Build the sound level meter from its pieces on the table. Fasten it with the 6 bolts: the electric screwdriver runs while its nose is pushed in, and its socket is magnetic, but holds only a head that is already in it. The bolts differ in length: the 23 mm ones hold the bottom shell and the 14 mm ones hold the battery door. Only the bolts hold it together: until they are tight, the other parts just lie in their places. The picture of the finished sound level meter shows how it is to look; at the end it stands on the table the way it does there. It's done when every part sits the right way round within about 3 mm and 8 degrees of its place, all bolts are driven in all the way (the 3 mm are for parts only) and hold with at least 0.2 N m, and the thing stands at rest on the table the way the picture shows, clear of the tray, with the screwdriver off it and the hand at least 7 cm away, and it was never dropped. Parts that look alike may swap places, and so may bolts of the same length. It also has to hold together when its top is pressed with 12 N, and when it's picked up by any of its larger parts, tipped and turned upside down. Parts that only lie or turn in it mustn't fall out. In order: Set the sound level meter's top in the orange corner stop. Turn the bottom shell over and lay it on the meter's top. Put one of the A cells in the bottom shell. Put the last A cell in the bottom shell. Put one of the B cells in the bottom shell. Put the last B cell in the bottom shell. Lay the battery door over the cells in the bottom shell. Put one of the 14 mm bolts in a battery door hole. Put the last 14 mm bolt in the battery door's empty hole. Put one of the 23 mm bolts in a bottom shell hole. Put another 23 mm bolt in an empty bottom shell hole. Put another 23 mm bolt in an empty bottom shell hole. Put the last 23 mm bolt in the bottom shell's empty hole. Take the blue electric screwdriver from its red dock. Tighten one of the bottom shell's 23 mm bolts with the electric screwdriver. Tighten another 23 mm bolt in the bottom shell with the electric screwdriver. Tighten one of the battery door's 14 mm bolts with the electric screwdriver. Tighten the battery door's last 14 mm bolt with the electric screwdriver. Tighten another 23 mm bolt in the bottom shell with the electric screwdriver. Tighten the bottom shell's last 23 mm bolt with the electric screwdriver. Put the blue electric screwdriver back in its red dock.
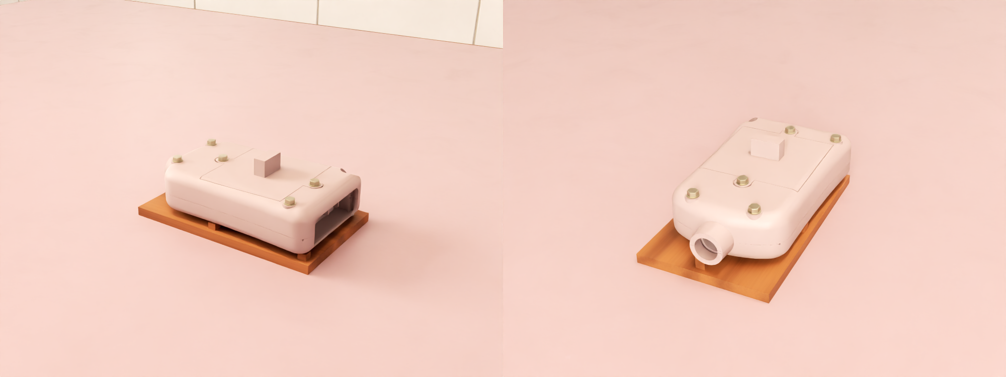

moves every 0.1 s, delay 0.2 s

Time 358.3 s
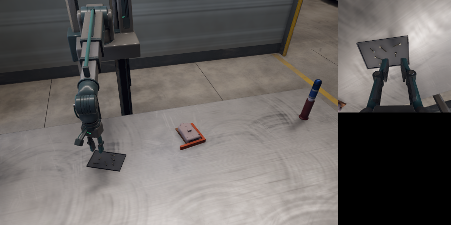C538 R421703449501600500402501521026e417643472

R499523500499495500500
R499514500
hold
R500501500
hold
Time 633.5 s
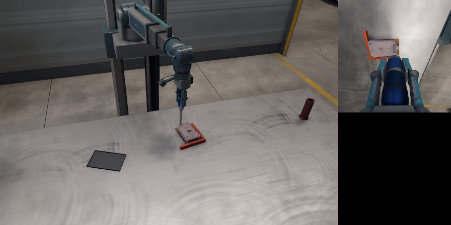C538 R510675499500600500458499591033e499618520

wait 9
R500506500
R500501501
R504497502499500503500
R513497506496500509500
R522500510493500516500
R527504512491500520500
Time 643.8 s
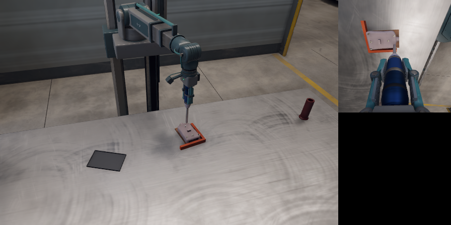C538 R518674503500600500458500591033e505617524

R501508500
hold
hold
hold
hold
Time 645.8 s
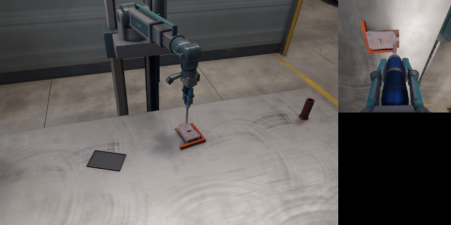C538 R518675503500600500458500591033e505618524

hold
hold
hold
hold
R500507500500500500500
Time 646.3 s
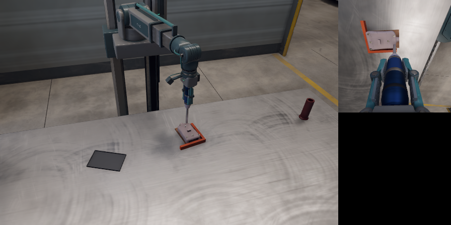C538 R518675503500600500458500591033e505618523

R500508500
hold
hold
hold
hold
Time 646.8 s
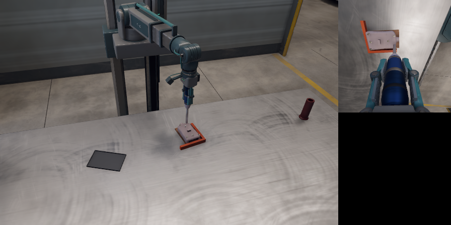C538 R518675503500600500458500591033e505618524

hold
hold
hold
hold
hold
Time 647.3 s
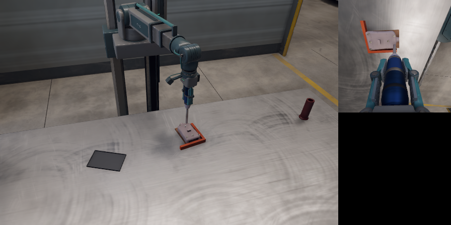C538 R518675503500600500458500591033e505618524

hold
hold
hold
hold
hold
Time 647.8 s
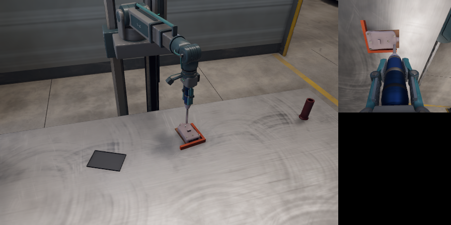C538 R518675503500600500458500591033e505618524

hold
R500508500
hold
hold
hold
hold
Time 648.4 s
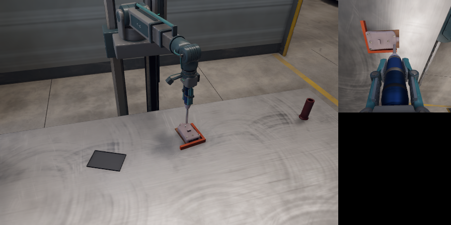C538 R518675503500600500458500591033e505618524

hold
hold
hold
hold
hold
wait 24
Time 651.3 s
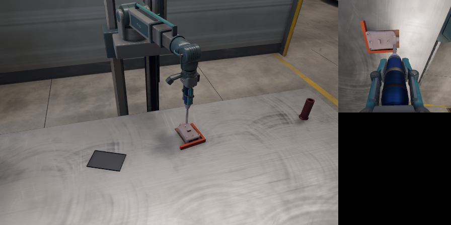C538 R518675503500600500458500591033e505618524

hold
hold
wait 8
R501507499
R501503499
R501498499
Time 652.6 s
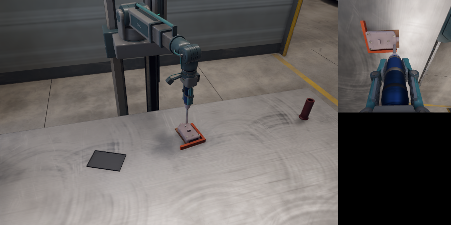C538 R518675503500600500458500591033e505618524

R499497493506500499500
R496498483513500496500
R494503475520500494500
R492504471523500493500
R492506470523500494500
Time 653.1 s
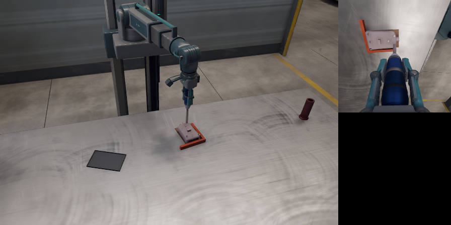C538 R517674498503599513458489590033e504618513

R492507470522500494500
R494505476517500495500
R496500485
R498493495501500499500
R499487500496500501500
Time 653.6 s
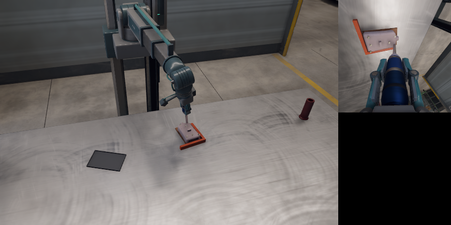C538 R514676487511590541456467583033e499624486

R501485504491500503500
R502484510487500504500
R504486515484500504500
R505487517482500504500
R506490516482500505500
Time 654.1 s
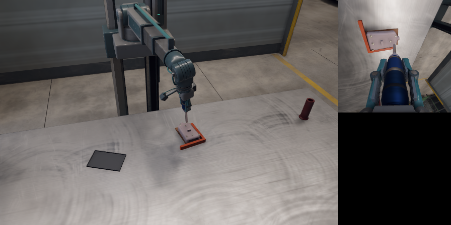C538 R515671489507595529457477587033e501617495

R506493515482500505500
R506495512484500504500
R505496509487500503500
R504497506492500502500
R502498503496500501500
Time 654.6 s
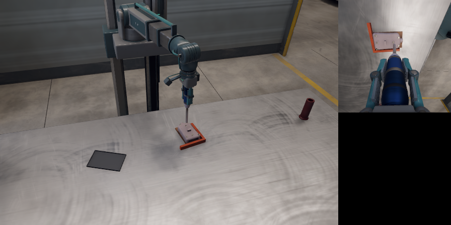C538 R517668495501600504458497590033e505612515

hold
hold
hold
hold
hold
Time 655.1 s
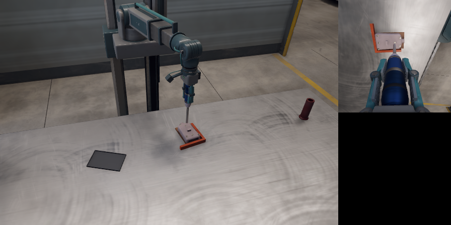C538 R518668496500600500458500591033e505612517

hold
hold
hold
hold
hold
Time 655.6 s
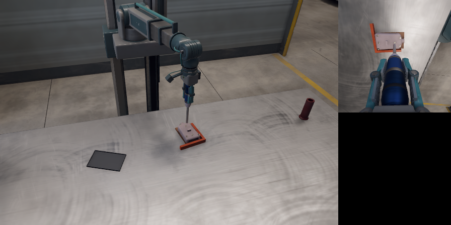C538 R518668496500600500458500591033e505612517

hold
hold
hold
hold
hold
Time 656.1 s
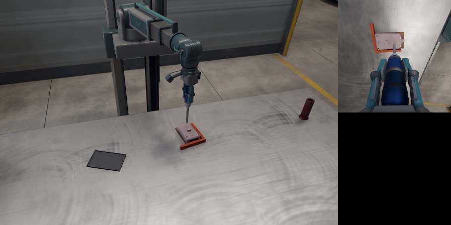C538 R518668496500600500458500591033e505612517

hold
hold
hold
hold
hold
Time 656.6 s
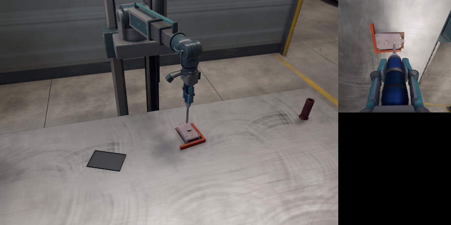C538 R518668496500600500458500591033e505612517

hold
hold
hold
hold
hold
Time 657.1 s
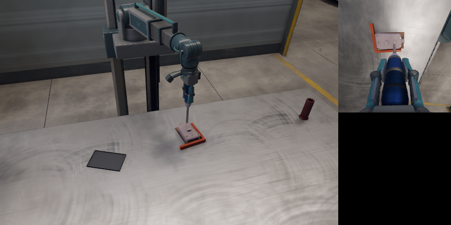C538 R518668496500600500458500591033e505612517

hold
hold
hold
hold
hold
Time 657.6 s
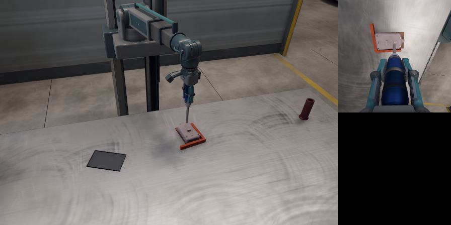C538 R518668496500600500458500591033e505612517

hold
hold
hold
hold
hold
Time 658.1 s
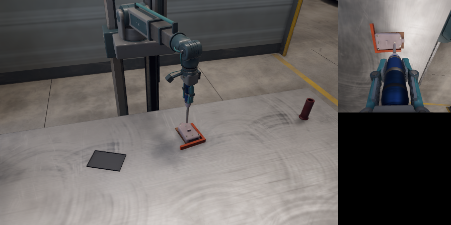C538 R518668496500600500458500591033e505612517

hold
R500502500
R499506500
R498508500500500501500
R497509500
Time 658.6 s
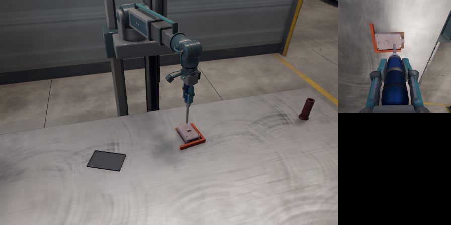C538 R518669496500600500458500591033e505613517

hold
hold
hold
hold
hold
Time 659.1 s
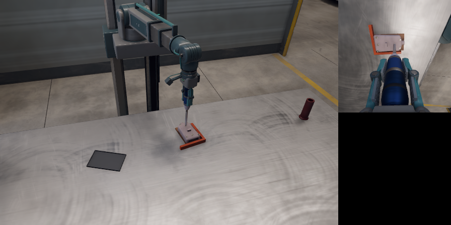C538 R517671496499600500458499591033e505615517

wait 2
R500501500
R500504500
R499505500
R499505500
R500505500
R500505500
R500505500500500500500
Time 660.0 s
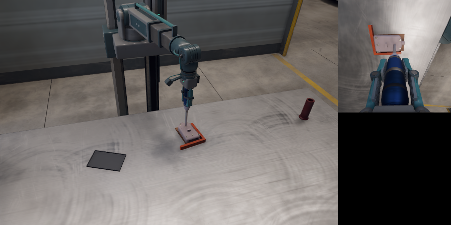C538 R517673496500600500458500591033e505616517

R500506500
R500506500
R500505500
R500506500
hold
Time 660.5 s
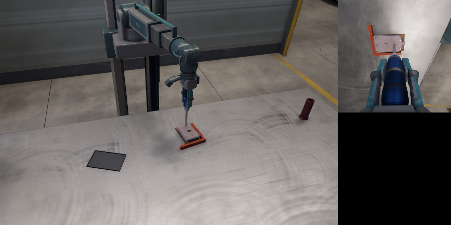C538 R517674496500600500458500591033e505617517

R500506500
R500507500
hold
hold
hold
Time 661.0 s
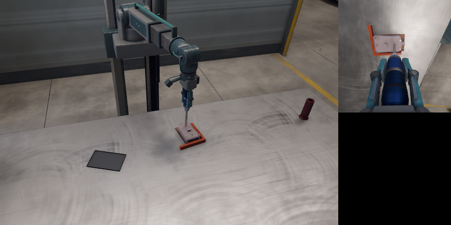C538 R517674496500600500458500591033e505617517

R501507500
hold
R500508500
hold
R500507499
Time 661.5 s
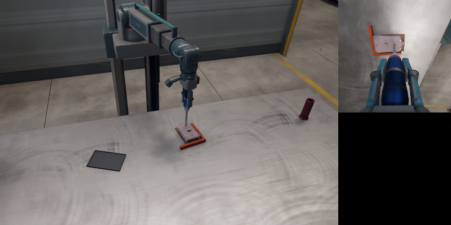C538 R517674496500600500458500591033e505617518

hold
hold
R500508500
hold
R500507500
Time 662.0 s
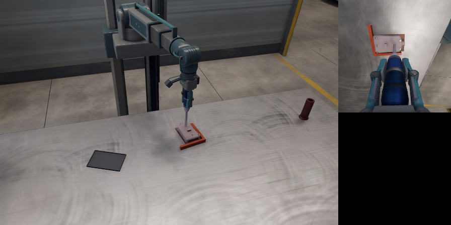C538 R517674496500600500458500591033e505617517

hold
hold
R500508500
hold
hold
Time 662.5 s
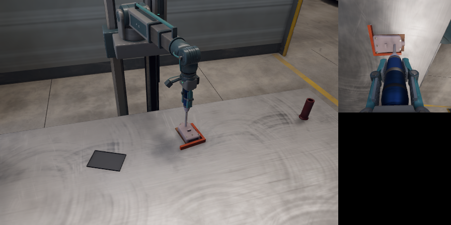C538 R517674496500600500458500591033e505618517

hold
hold
hold
hold
hold
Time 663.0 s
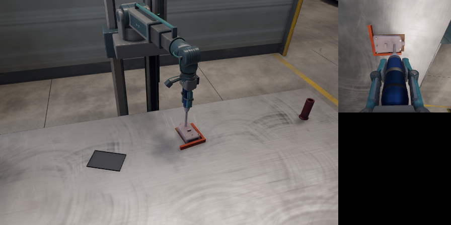C538 R517675496500600500458500591033e505618517

hold
hold
R501508499
hold
hold
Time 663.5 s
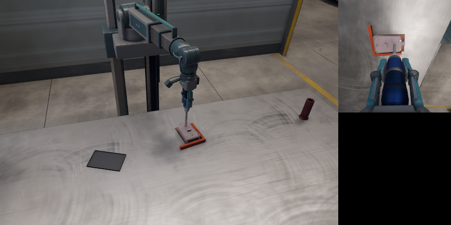C538 R517675496500600500458500591033e505618517

hold
hold
R500507500
R500508500
hold
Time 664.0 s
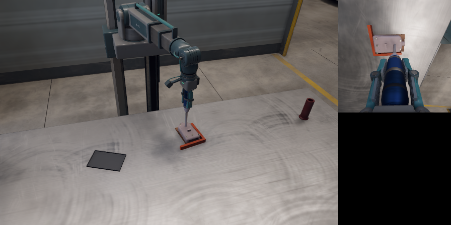C538 R517675496500600500458500591033e505618517

hold
hold
hold
hold
hold
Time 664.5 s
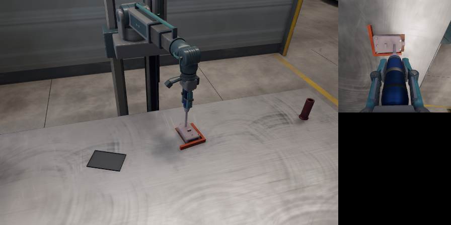C538 R517675496500600500458500591033e505618517

hold
hold
hold
hold
hold
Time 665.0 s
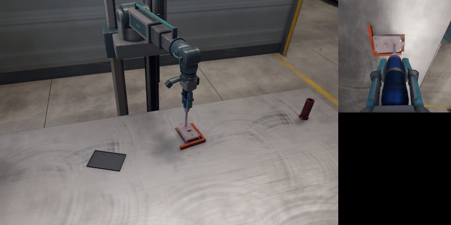C538 R517675496500600500458500591033e505618517

hold
hold
hold
R500508500
hold
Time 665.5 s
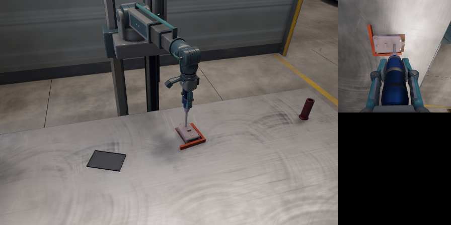C538 R517675496500600500458500591033e505618517

hold
hold
hold
hold
hold
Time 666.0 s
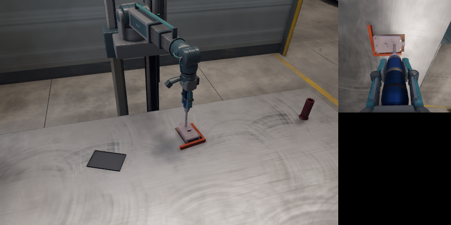C538 R517675496500600500458500591033e505618518

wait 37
R500505499
R500499499
R499497494505500499500
R496498484512500497500
R494503475519500495500
R492506470522501493500
